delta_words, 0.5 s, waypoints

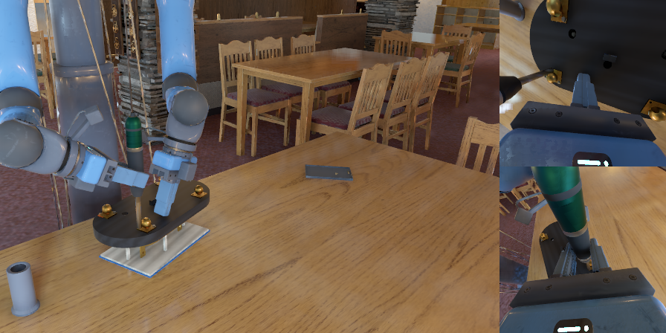R -207 357 796, 68 48 56, 64 -1 -76, 30. L -171 457 857, -25 94 -25, 44 34 83, 0. Base. Camera 573, 1 38 92, 100 -3 0

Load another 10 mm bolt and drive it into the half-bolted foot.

R right 4 up 1 away 6 tipnear 1 ccw 1 close 30 L left 1 down 14 away 2 tipleft 1 B500500500
